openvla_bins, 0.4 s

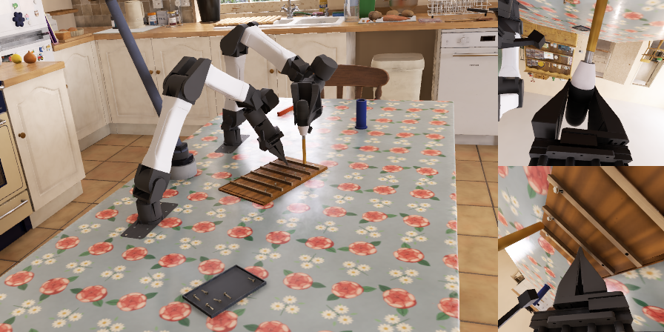R 116 -14 1586, 56 76 34, -83 54 15, 0. L 157 -129 1479, -34 53 -78, 93 7 -36, 36. Camera 1389, -7 -92 -38

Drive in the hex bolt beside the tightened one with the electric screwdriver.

128 128 128 128 128 128 0 127 135 127 128 128 128 114
